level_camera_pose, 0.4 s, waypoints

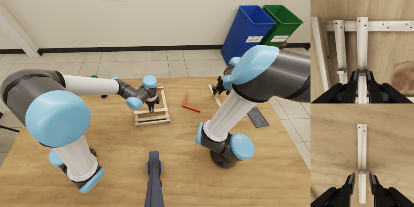R 470 796 603, 0 100 -1, -98 0 -18, 34. L -30 798 459, -1 100 0, -13 0 99, 17. Camera 850, 0 85 53, 100 0 0
R617699401500600499402500482034 L493700365499600500487500599017

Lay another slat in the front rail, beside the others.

R618704401500600499402500482034 L493700365499600499487500599000
